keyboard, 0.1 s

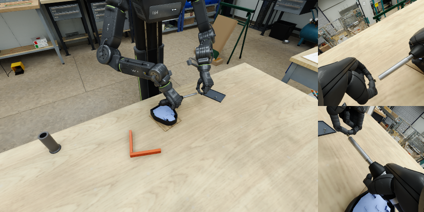R 75 558 569, 0 99 12, 77 7 -63, 0, tips 31 55 85, 17 29 61, 5 28 61, -8 23 59, -19 27 57. L 205 524 629, -26 96 -10, -47 -3 88, 0, tips 15 -33 90, 16 -43 91, 5 -38 54, -9 -36 48, -18 -34 44. Base. Camera 617, -1 70 72, 100 1 0

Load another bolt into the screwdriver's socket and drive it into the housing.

R> d3
